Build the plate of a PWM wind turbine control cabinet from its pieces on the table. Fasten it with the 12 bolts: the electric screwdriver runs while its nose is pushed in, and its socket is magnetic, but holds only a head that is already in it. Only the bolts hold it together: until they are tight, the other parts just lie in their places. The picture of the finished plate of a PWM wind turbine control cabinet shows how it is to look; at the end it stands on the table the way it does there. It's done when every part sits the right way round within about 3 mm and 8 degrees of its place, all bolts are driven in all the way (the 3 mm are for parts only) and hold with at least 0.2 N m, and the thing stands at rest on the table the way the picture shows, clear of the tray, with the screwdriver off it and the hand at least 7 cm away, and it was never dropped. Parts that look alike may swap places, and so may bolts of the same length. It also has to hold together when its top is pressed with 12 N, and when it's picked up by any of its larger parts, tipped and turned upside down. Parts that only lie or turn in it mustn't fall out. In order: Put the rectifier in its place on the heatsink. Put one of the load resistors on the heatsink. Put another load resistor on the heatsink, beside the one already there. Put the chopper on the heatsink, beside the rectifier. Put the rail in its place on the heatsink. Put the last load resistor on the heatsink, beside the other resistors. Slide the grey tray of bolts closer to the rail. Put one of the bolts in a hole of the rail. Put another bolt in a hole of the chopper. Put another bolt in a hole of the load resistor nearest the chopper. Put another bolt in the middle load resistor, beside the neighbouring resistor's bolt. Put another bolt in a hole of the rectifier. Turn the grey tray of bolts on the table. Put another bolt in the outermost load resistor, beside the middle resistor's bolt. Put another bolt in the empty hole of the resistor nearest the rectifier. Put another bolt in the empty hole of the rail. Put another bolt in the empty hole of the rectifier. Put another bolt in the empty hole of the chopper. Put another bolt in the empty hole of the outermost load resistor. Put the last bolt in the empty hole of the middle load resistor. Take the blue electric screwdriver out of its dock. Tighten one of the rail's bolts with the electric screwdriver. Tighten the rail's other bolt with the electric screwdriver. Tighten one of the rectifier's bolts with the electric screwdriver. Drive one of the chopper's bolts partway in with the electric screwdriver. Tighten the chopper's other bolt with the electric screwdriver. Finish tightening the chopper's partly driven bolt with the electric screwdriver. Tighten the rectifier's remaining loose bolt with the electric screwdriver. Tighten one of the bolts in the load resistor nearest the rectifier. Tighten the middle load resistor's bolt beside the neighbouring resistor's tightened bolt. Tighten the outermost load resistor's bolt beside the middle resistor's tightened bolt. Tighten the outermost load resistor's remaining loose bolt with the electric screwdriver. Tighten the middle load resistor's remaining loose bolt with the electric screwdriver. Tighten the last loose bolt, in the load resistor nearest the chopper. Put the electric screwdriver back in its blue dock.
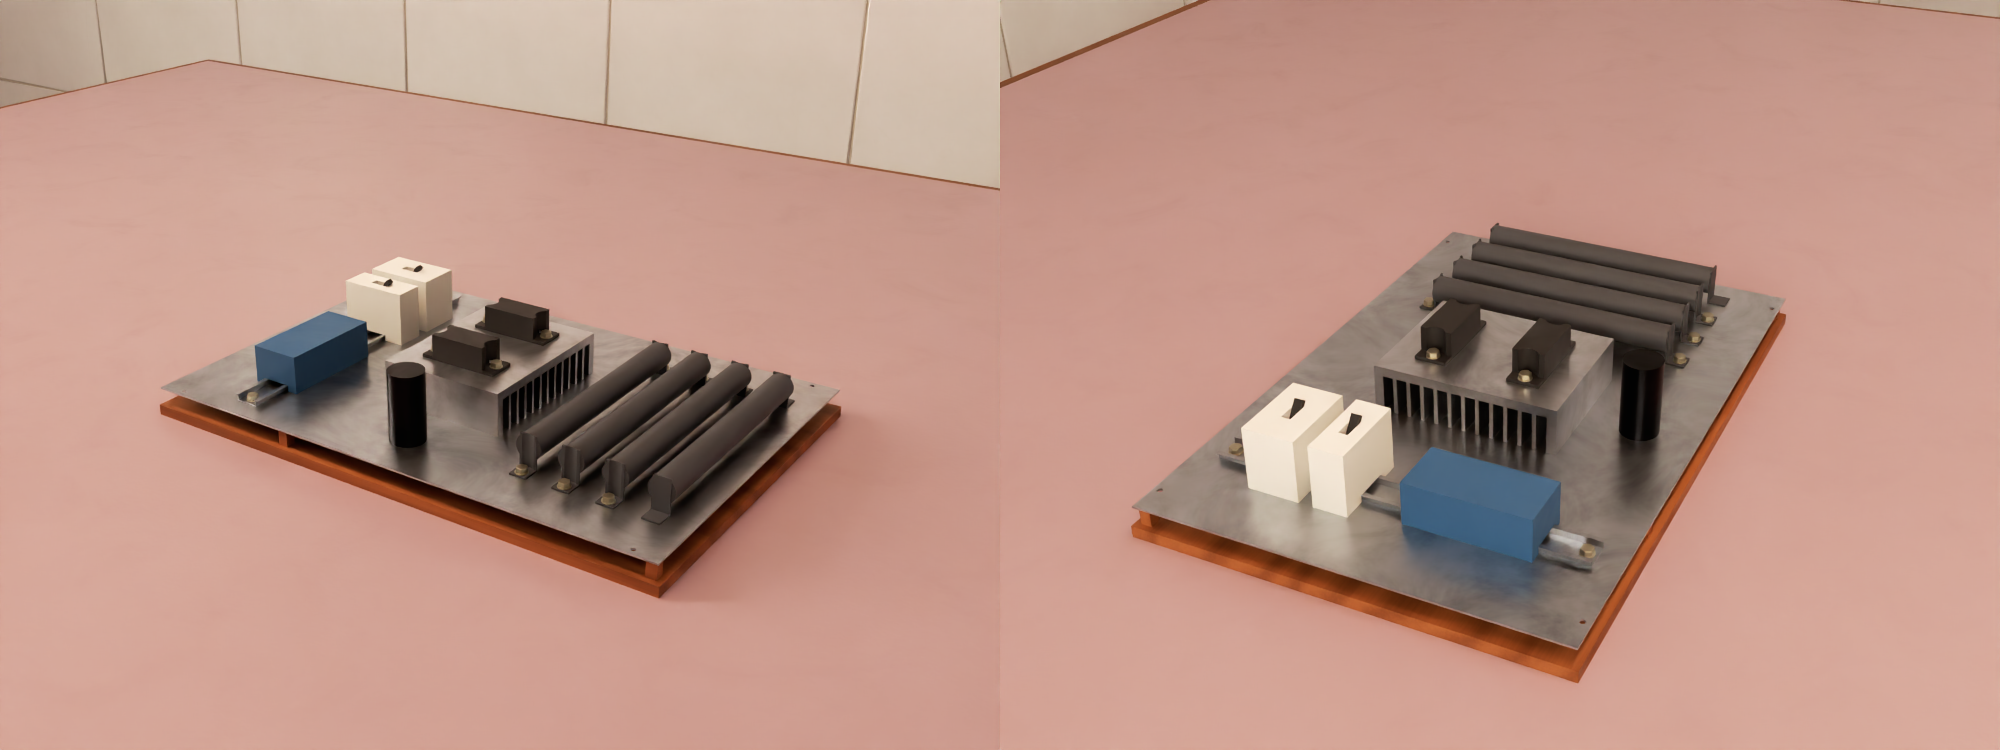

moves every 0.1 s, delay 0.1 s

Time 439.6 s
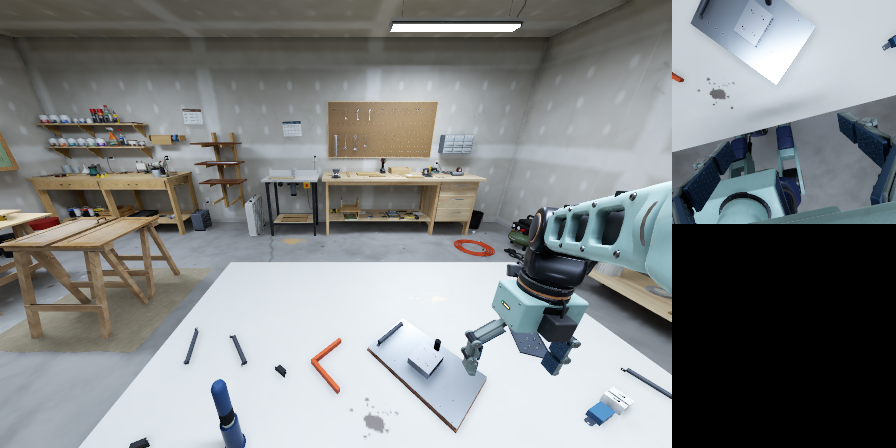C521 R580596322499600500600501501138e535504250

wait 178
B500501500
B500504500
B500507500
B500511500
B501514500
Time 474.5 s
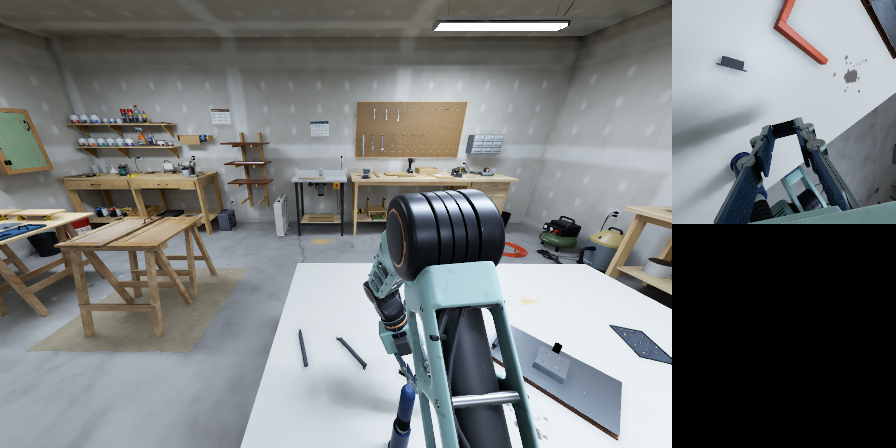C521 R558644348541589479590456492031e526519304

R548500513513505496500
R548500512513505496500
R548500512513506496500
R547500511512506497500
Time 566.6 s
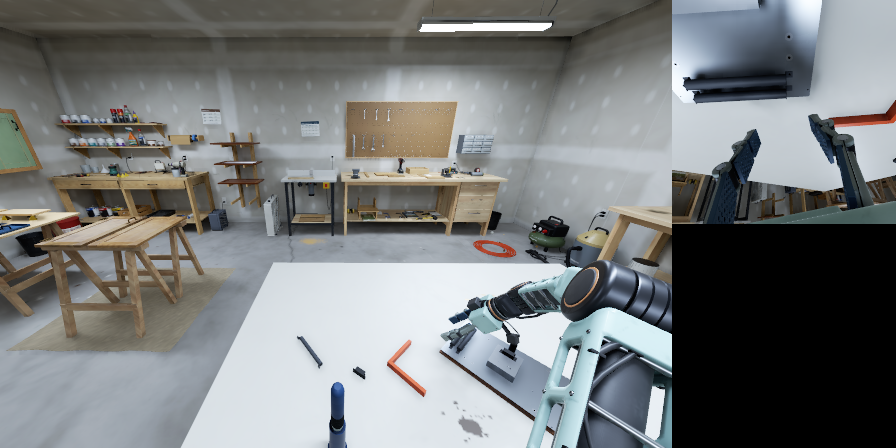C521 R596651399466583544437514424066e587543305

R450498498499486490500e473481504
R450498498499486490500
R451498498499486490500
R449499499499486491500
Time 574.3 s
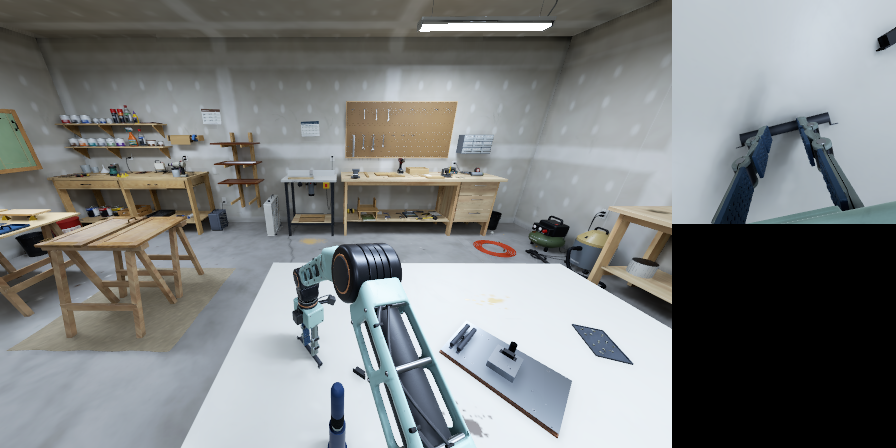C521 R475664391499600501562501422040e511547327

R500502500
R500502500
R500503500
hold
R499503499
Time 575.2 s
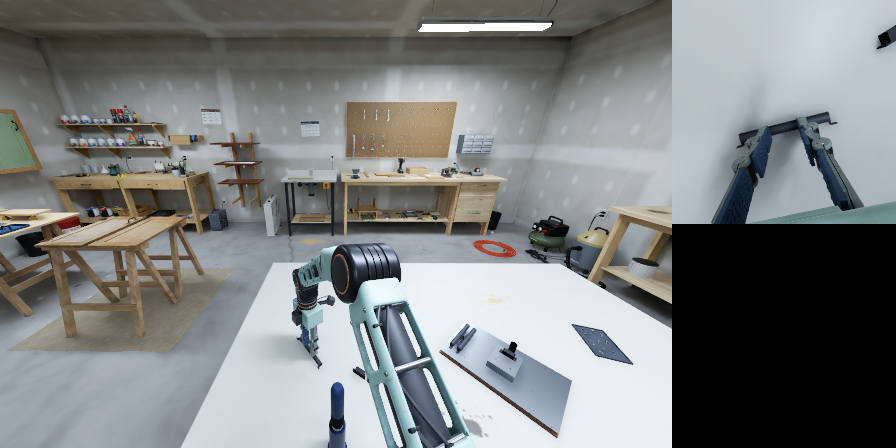C521 R475665391499600501562501422040e510547327

R497502497
R498503498
R498502498
hold
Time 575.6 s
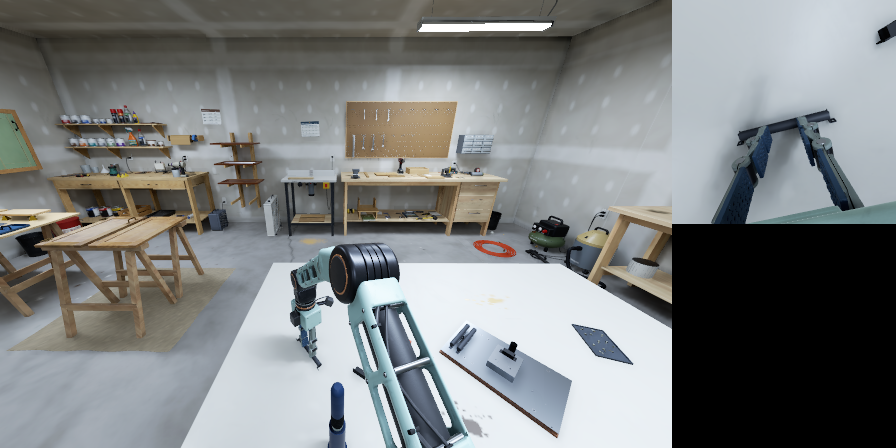C521 R474665390499600501562501422040e509547327

hold
hold
hold
Re486499494
hold
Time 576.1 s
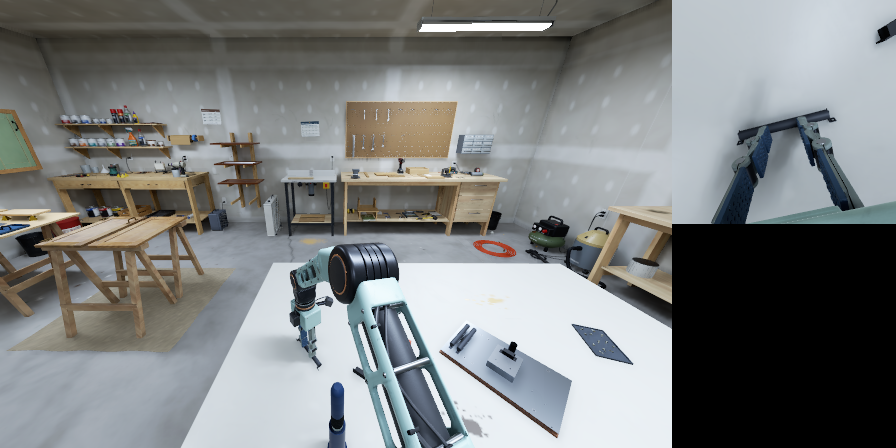C521 R473665390499600501562501421040e507546326

hold
hold
R500500499
R500498499
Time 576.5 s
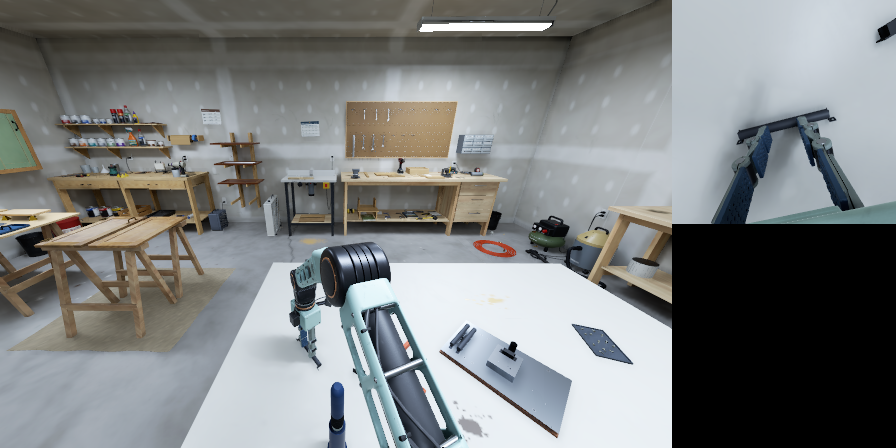C521 R473665390499600501562501422040e506546325

R500496500
R500493501500501501500
R500492501499501502540
R500493500497500503540
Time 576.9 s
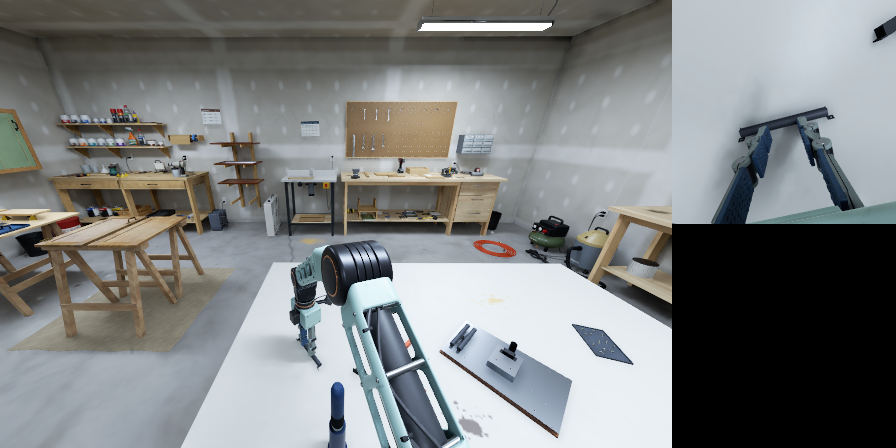C521 R473662390498600501561502421040e506545325

R500495500496499506540
R501498500493500509540
R501500500491500511540
R500502500490500513540
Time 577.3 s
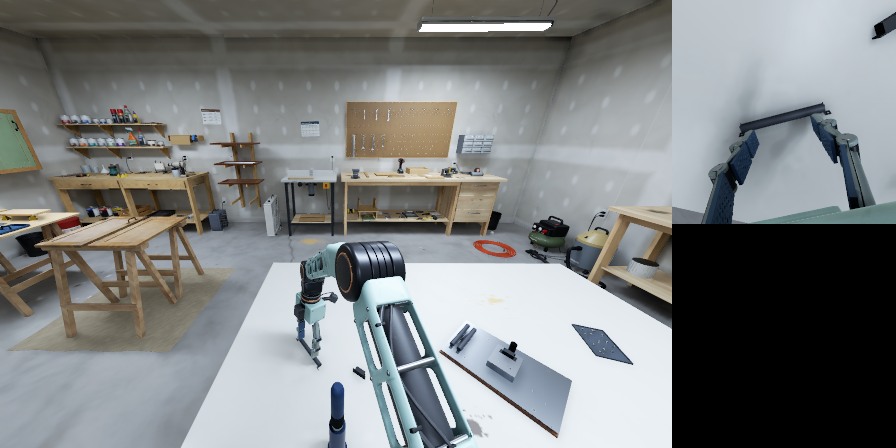C521 R474661390486598490562501421093e514548329

R500501500489500514540
R501501501489500515531
R500501501489500515500
R500502501489500514500
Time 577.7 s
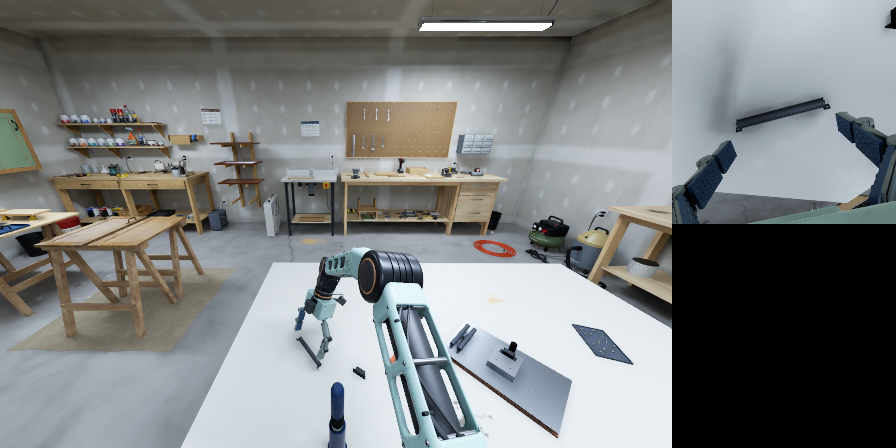C521 R474661390466590474561501421138e525558336

R500504501490500513500
R501506500492501511500
R501506499494501509500
R500505500496500506500
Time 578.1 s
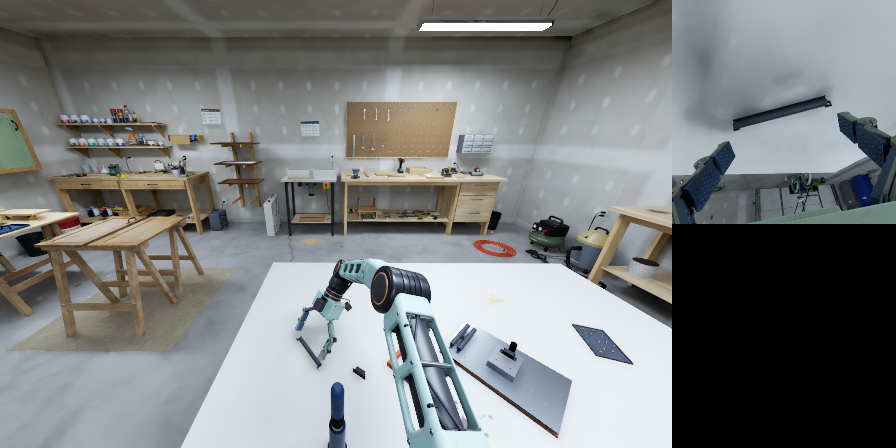C521 R474663390453581464561501421138e530567340

R500505500
R500504500
hold
hold
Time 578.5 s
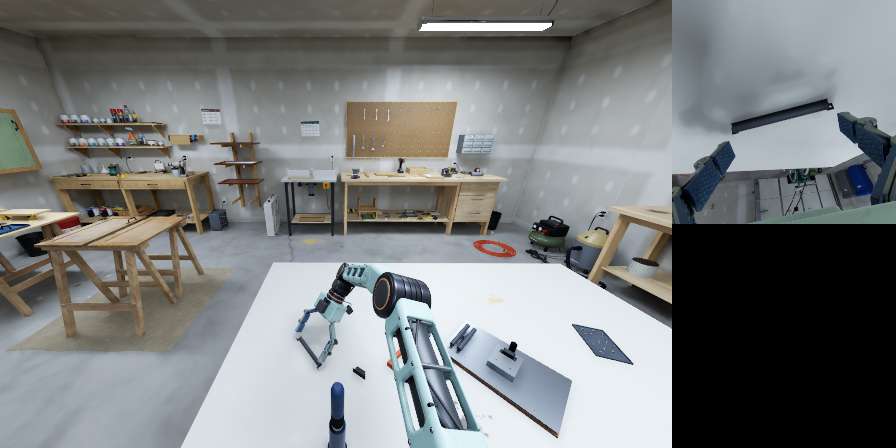C521 R474665390450578462561501421138e532572342

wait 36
R500502500
R500504500499500500500
R500507501
R500509501
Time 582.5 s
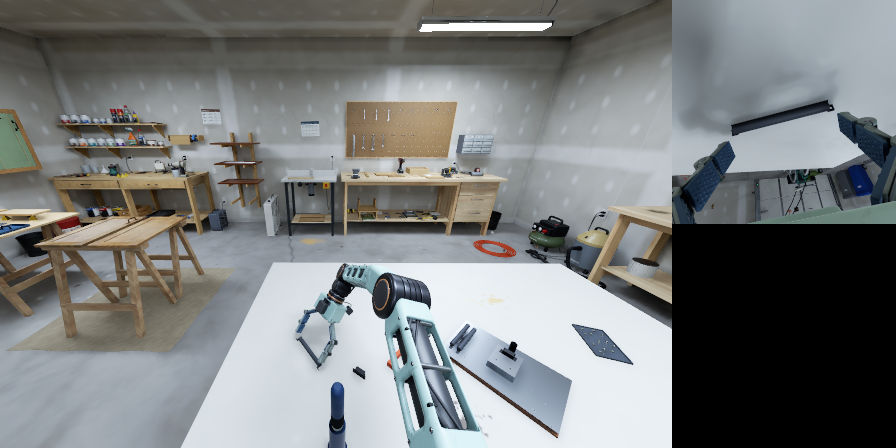C521 R474665390450578462561501421138e531573342

R500509500
R500509500
R500507500
R500505500
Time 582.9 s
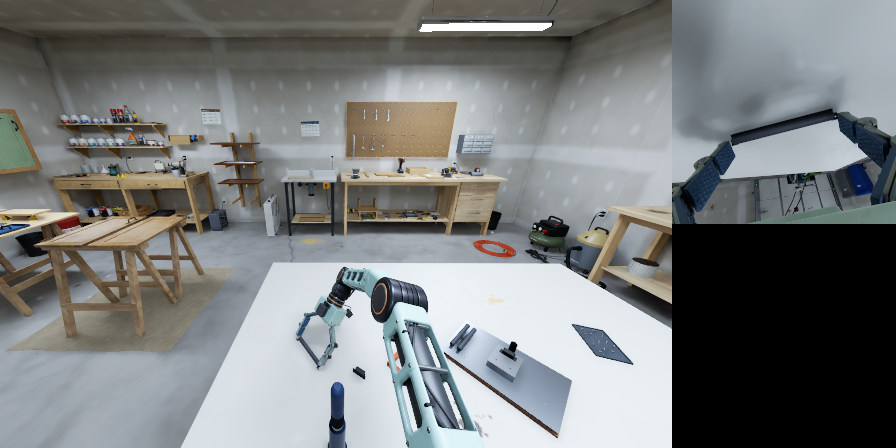C521 R474669390450578462561500421138e531577343

hold
hold
R500500500500500501488
hold
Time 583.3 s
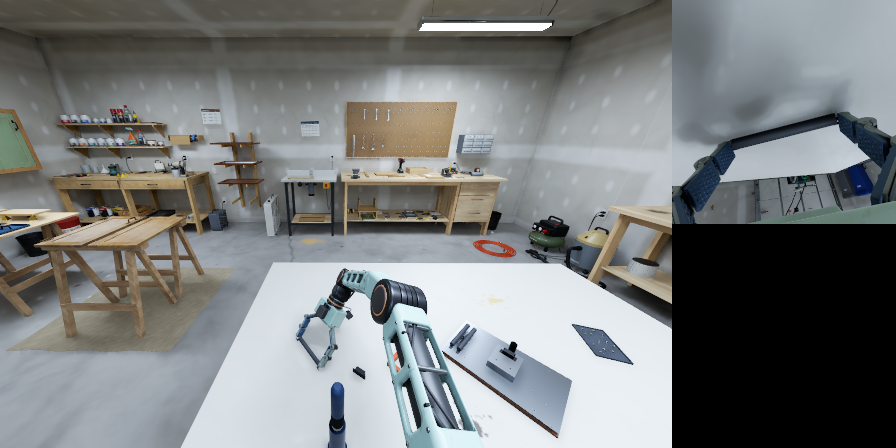C521 R474671390450578462561500421138e531577343

hold
hold
hold
hold
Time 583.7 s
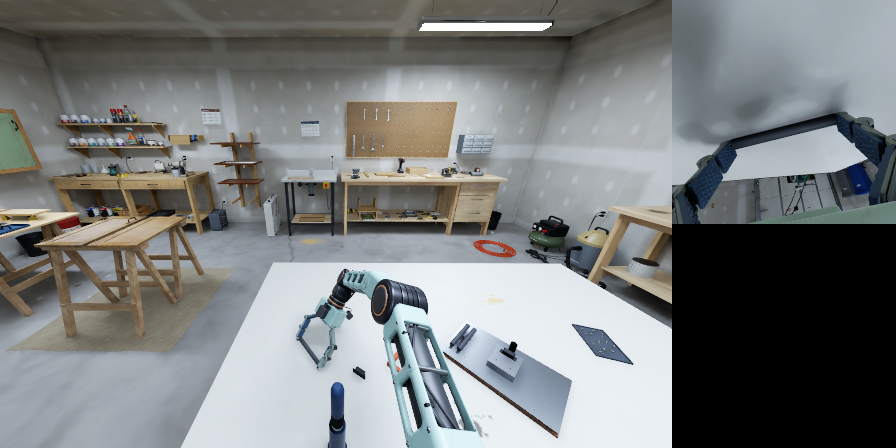C521 R474671390449577462561501421134e531578343

hold
hold
R499500500
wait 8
R500499500
R500498500
R501496500
R501492500
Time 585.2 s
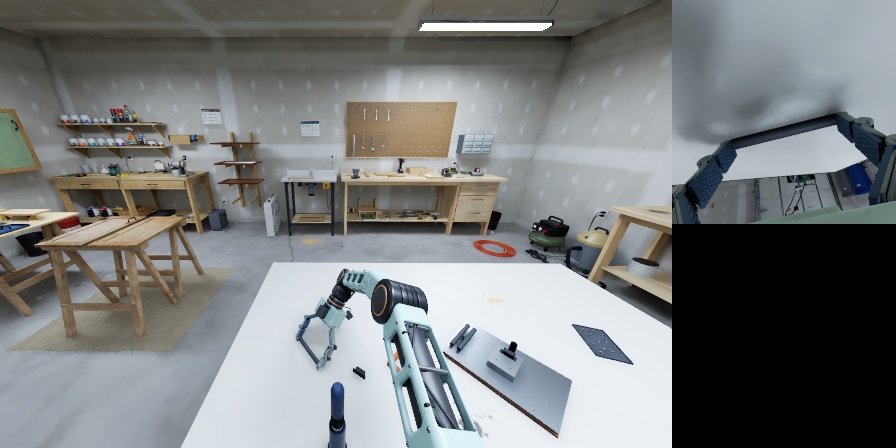C521 R474670390449577462561501421134e531577343

R501488500
R502485500
R506481500502499500500
R512476501504498501500
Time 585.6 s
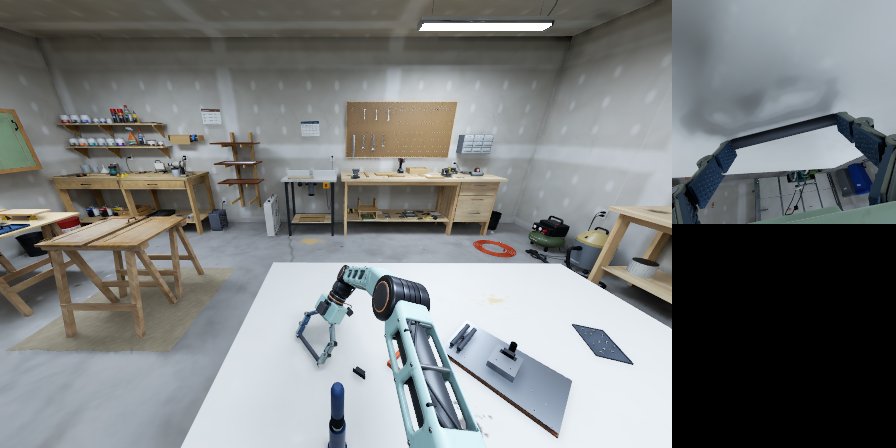C521 R475666390449577462561501421134e532574342

R519472501506496502500
R527471501508494502500
R533473500510493502500
R539477500512492502500
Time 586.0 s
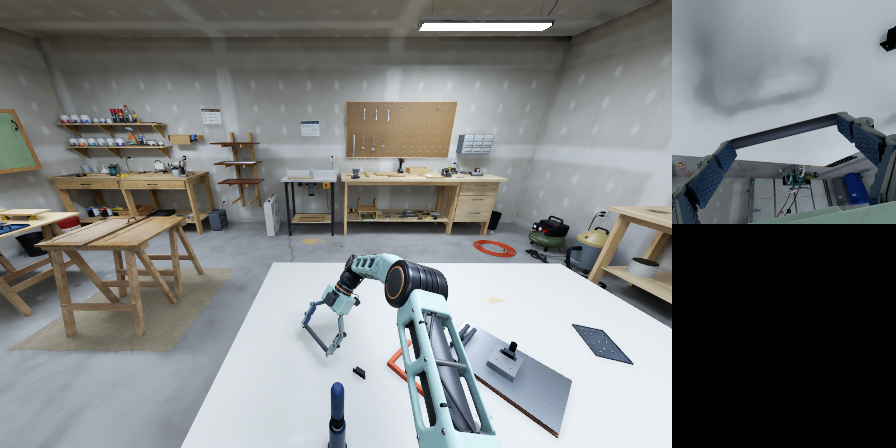C521 R483654391449580467565510425134e538562338

R544482501514490503500e531474483
R545488500514490503500
R547491501514490502500
R546492501514490501500
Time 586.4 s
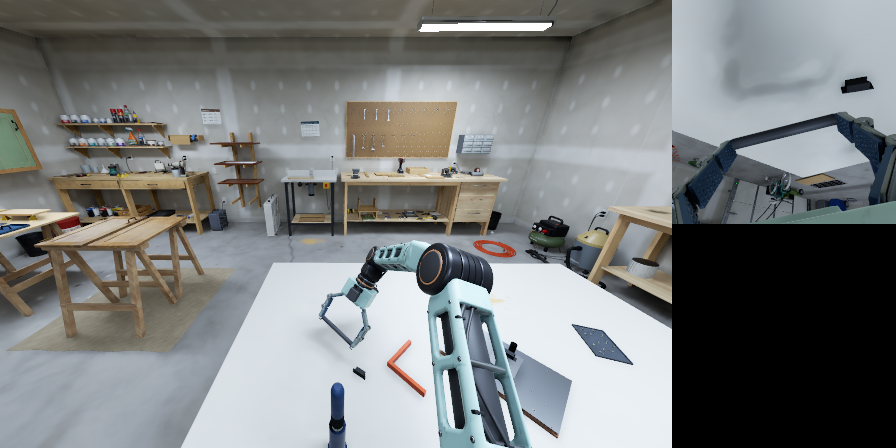C521 R502647391450583477574528439134e551550331

R546494501515490501500
R547495501515490500500
R546495501514490500500
R546496501514489500500
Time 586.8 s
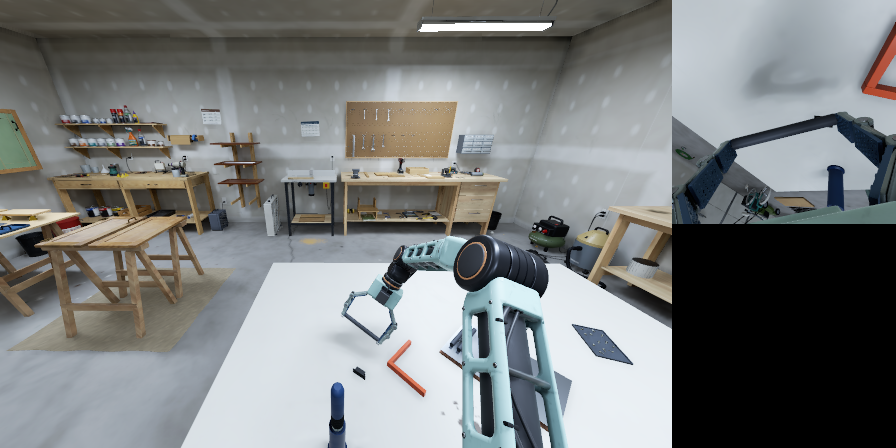C521 R525644392451587490582542461134e564542321

R547497501515489499500
R547498500515490499500
R546498500514490499500
R547499501514489498500e527502481
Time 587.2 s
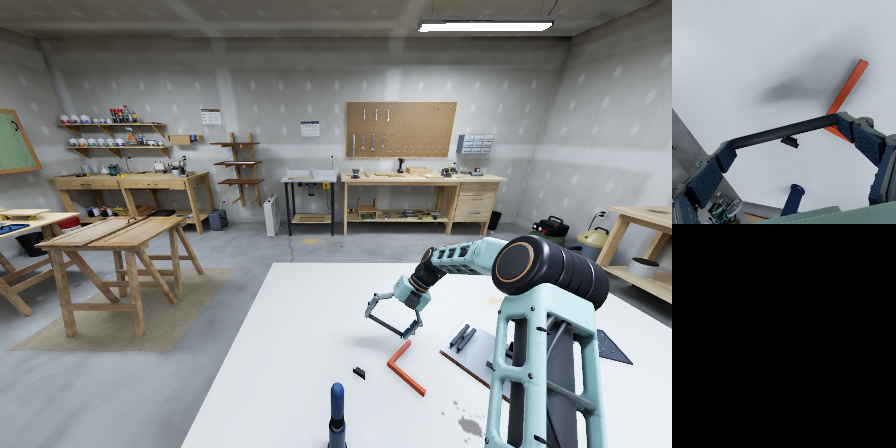C521 R543643392452588500586547483134e573540315

R546500501515489497500
R545502501515490497500
R546503501514490497500
R547504501514490497500
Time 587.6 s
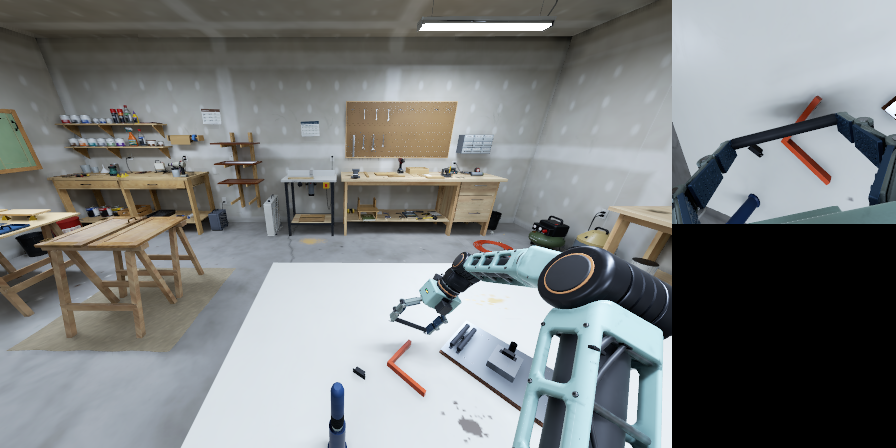C521 R563643393454588513589545508134e584541307

R546504501515490497500
R546504501515490496500
R545505501514490495500
R546507501514490494500
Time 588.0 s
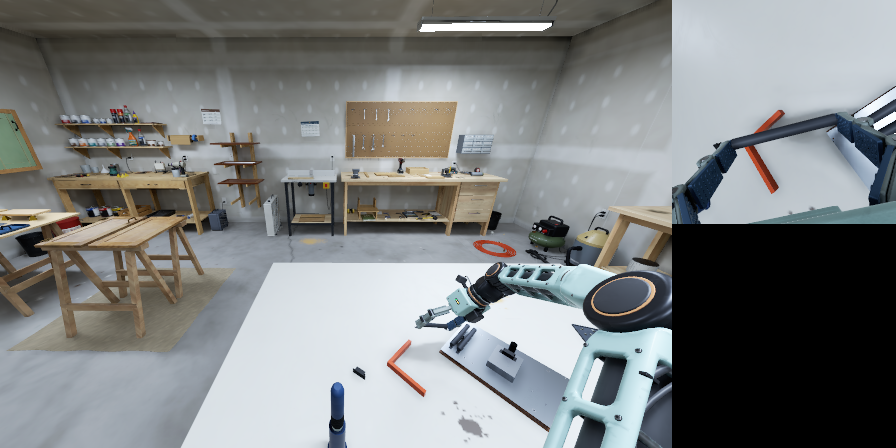C521 R584645394455586525587537532134e595547300

R546508501514491494500
R546510501514491494500
R545513501514491494500
R542517500513492495500
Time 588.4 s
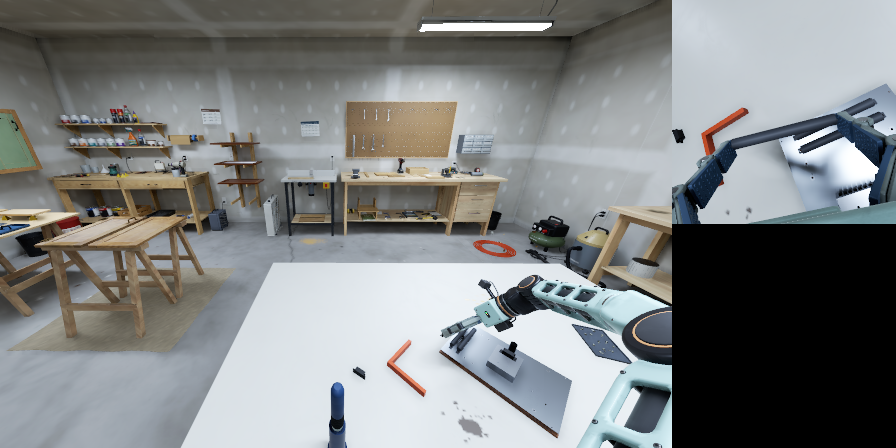C521 R607650395458583537582518554134e607559293

R535519500511493495500
R525519500508495495500
R516516501505497497500
R510512500503499498500
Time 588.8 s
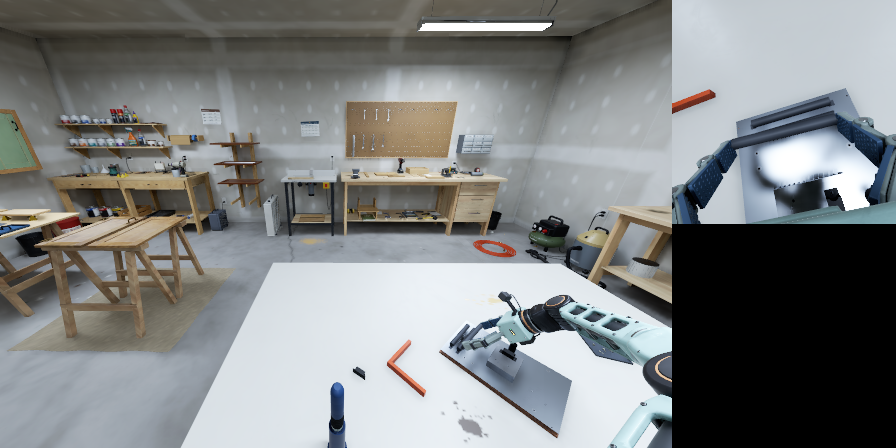C521 R620657395458579544577505563134e612568291

R505508500
hold
hold
hold
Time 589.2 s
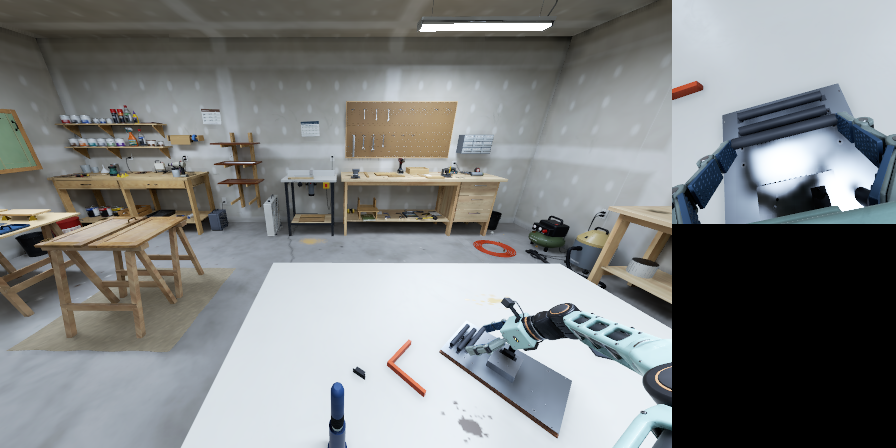C521 R623661395459579546577502564134e613572290

hold
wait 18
R500500500501499500500
R500502500
R500504500
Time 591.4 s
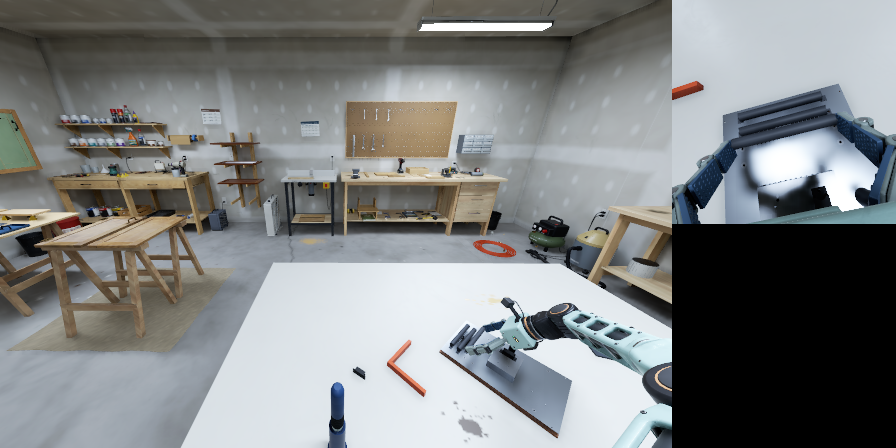C521 R622661395459579546576502565134e613572290

R500507500
R500509500
R500510500
R500508500501500501500
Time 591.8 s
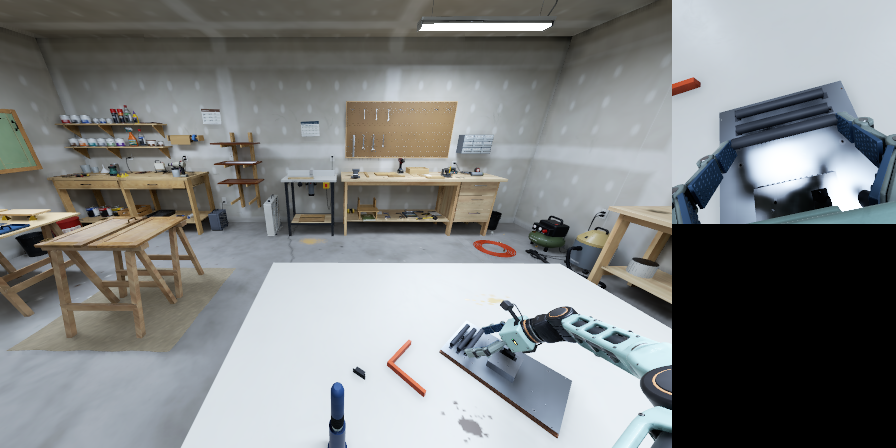C521 R622664395459578546576502565134e614574291

R500505500
R500502500
hold
hold
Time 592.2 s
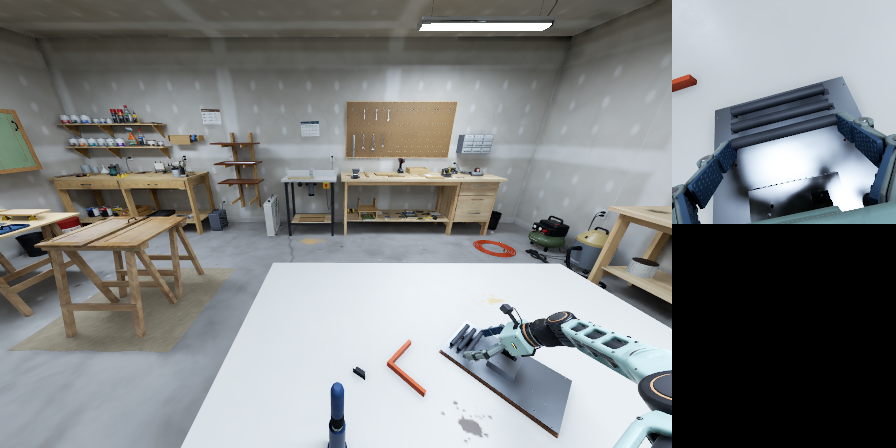C521 R622667395458578547576502565134e614576291

hold
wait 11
R501499499501501500500
hold
hold
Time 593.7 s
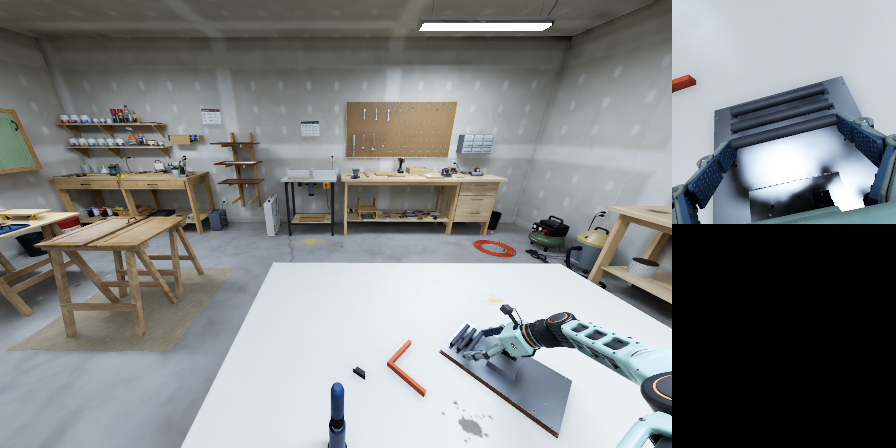C521 R622667395459577548577501564134e614576290

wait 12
R500500500
R500501500
hold
R500501499
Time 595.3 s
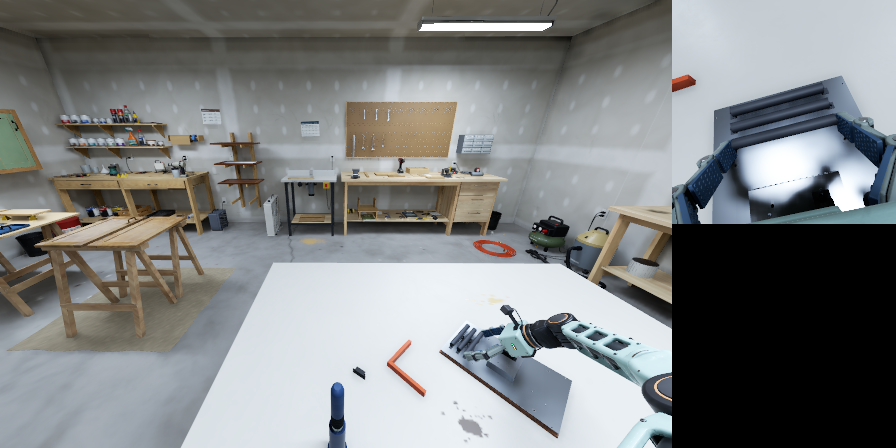C521 R622667395459577548577501564134e615576290

R500501500500500500515
hold
hold
hold
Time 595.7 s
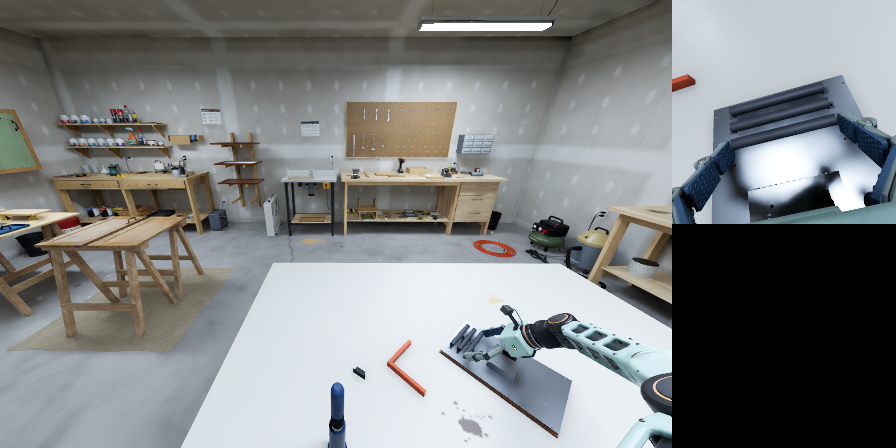C521 R622668395458577548577501564138e615576290

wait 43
R500498500
R500496500
R500493499
R500490499
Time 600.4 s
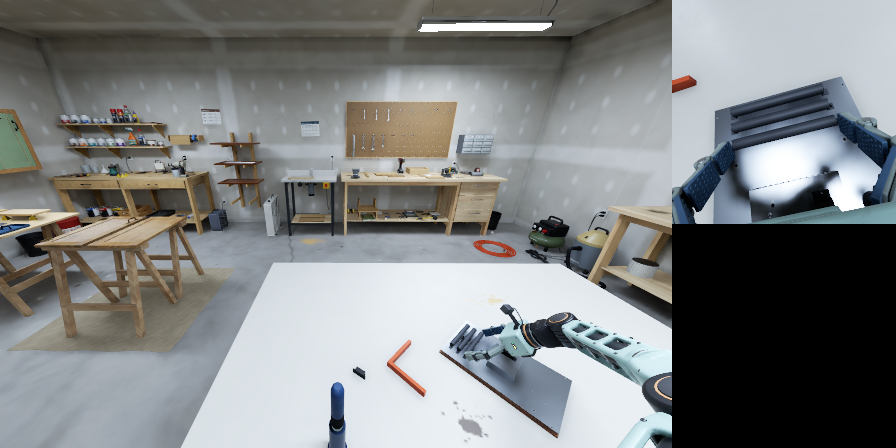C521 R622667395459577548577501564138e614576290

R498485499500499500500
R495482499500498500460
R490481498500495501460
R483481498501491502460
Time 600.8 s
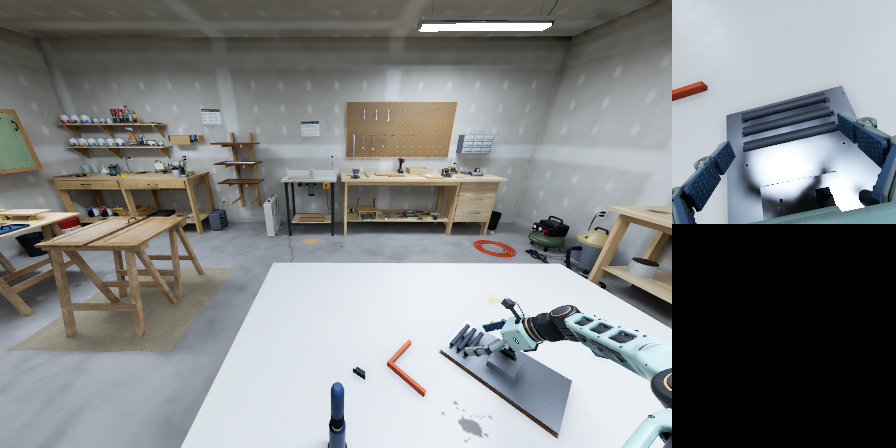C521 R621660394458577547575501566134e614571289

R475484497501487503460
R469488495501484503460
R466493495502482504460
R465498494503482504461
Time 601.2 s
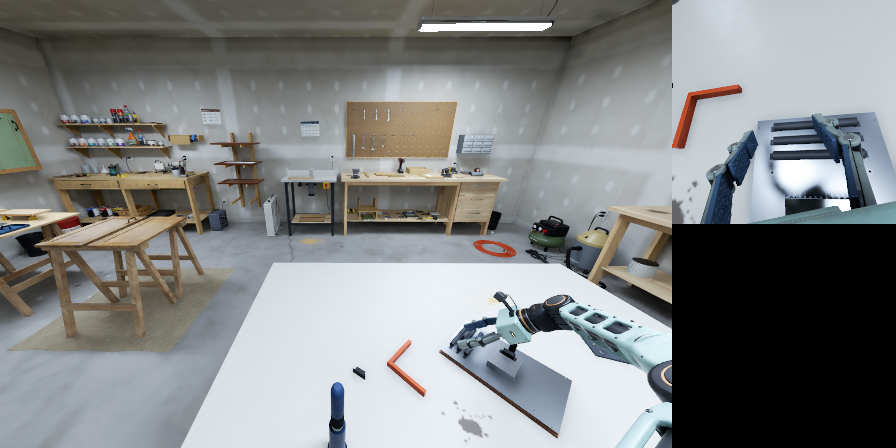C521 R609653393446575538560503580075e613570290

R464500494504482504500
R464500494504482504500e500514507
R464500494504482504500
R464500493504482504500
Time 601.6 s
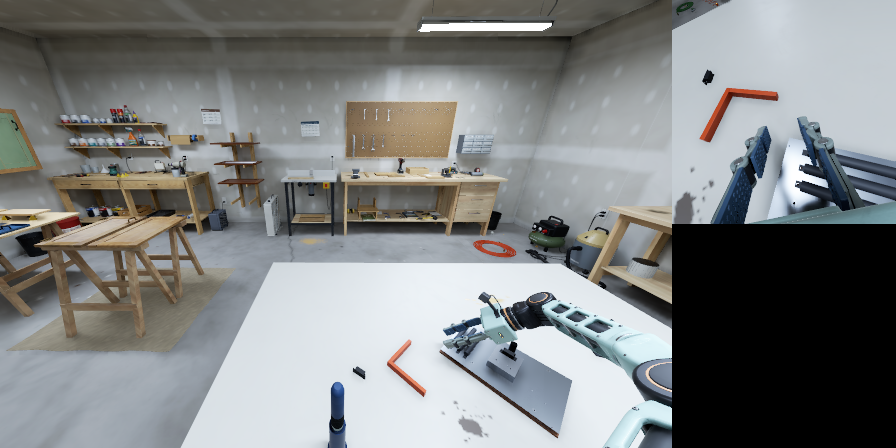C521 R594653390433569525536500593043e613574293

R462498494504482503500
R462498494504482501500
R463497494504482500500
R462497493504482500500
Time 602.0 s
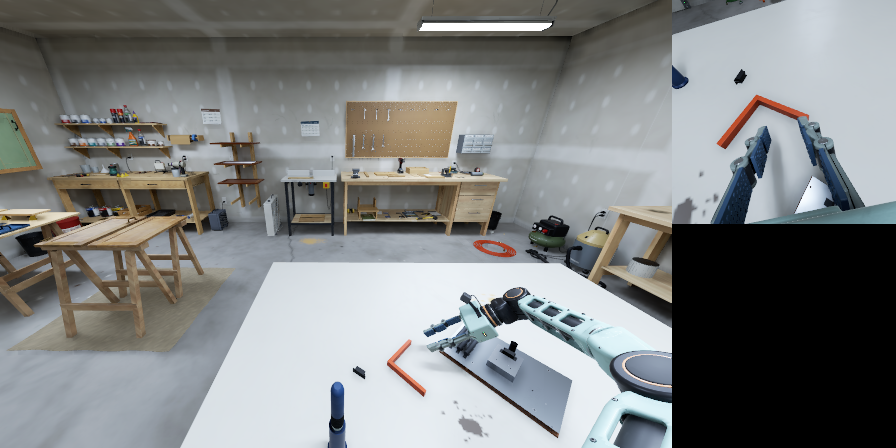C521 R577652387426566510509495599043e611576298

R462497493503482500500
R462498493503482499500
R463499493502482497500
R466499493501482497500
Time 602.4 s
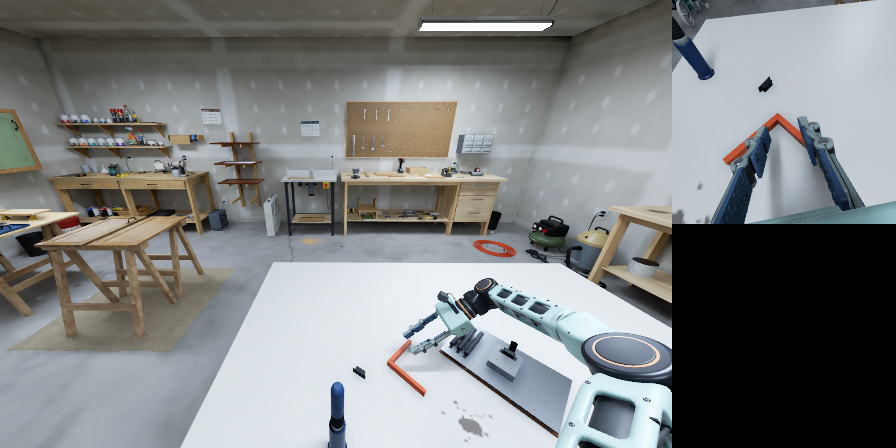C521 R560651384426567493481490598043e606575304

R466500494501482497500
R466501494501482497500
R467501494500482496500
R468502495499482496500
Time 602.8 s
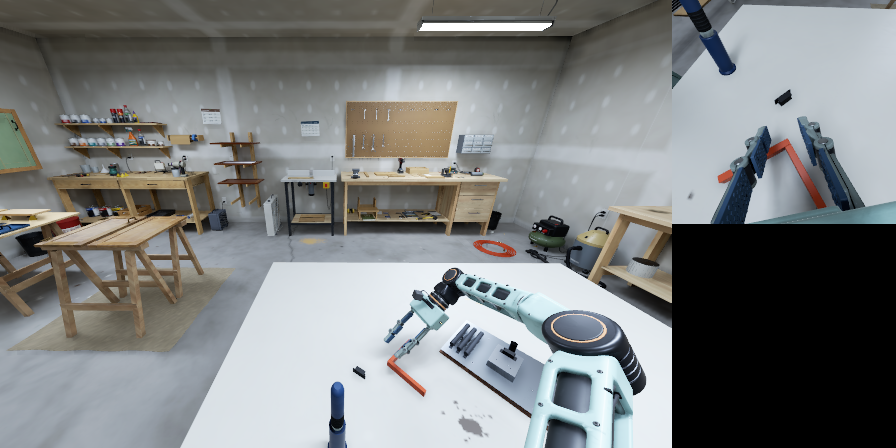C521 R545651381434571474454490588043e598573314

R467503494498482497500
R469504494497482497500
R471507494497483497500
R472512495496484498500
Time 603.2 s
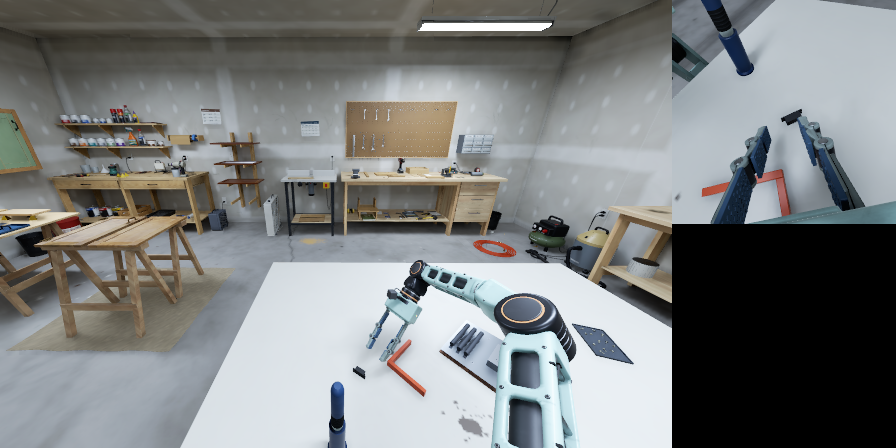C521 R529653378450573453429497570043e582575328

R476516496496486499500
R481518496497489499500
R489515497498493499500
R494511499499496499500
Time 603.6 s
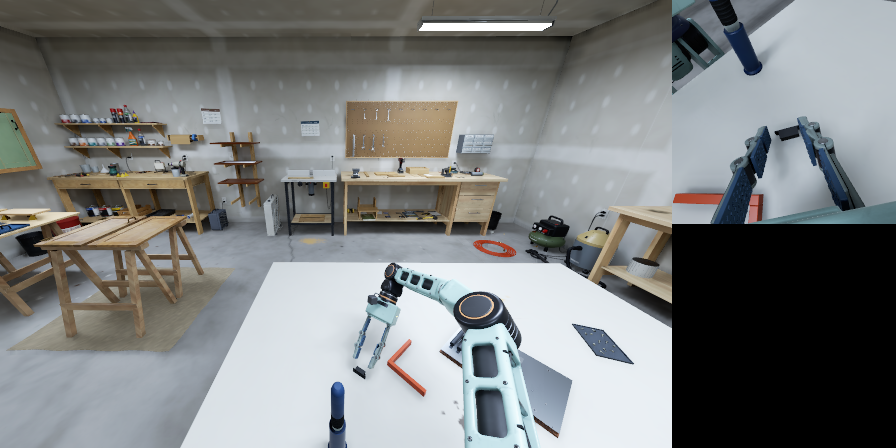C521 R521659377460571442418501558043e573581335

R497506500
hold
hold
hold
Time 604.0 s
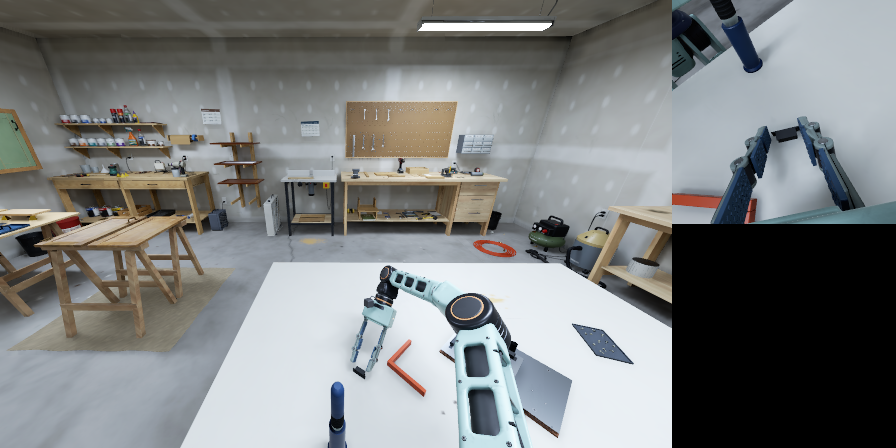C521 R520662377462571441417502556043e570583336

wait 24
R500501500
R501503501
R501505501501501500500
R501508500501502500500
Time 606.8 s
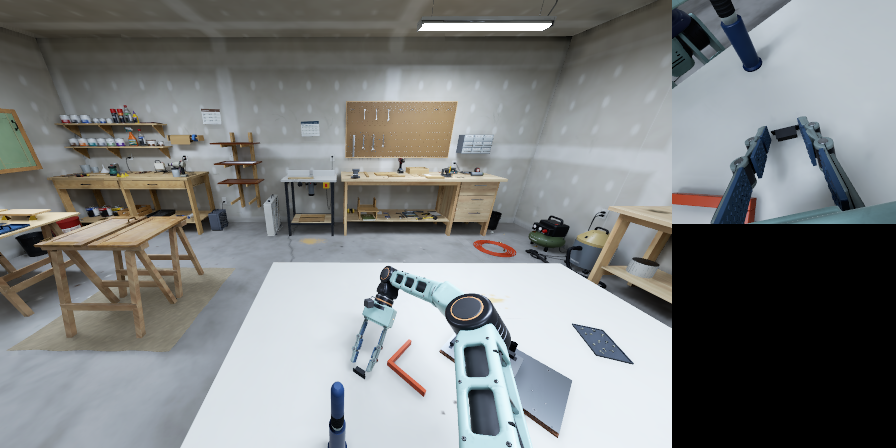C521 R520662377461571441417502556043e570584336

R501509500e505508499
R500510500
R500508501
R500506500
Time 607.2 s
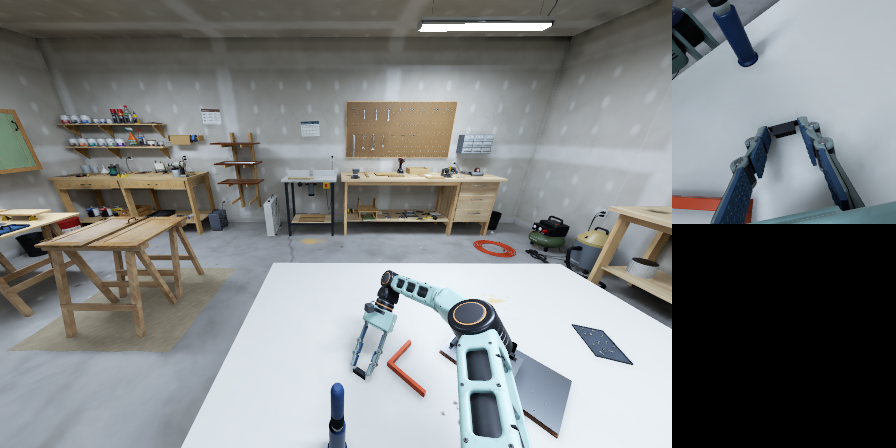C521 R520667377461572442418501558043e571587336

R500503500
hold
R500500500500500500479
hold
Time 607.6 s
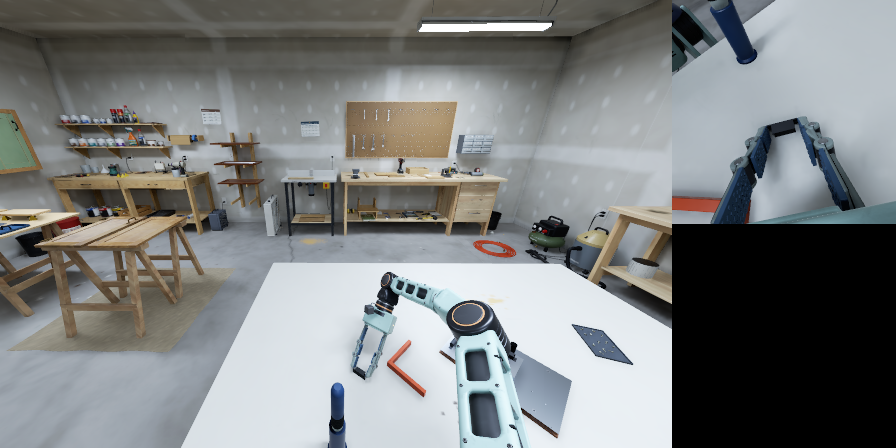C521 R520668377461572442418501558043e571588336

hold
hold
hold
hold
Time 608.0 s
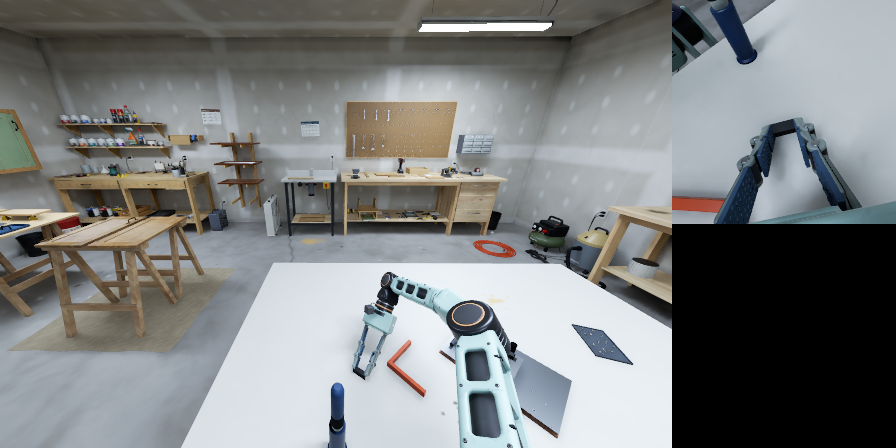C521 R520668377461572442418501558031e571588336

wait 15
R500498500
R500496500
R500493500
R500491500
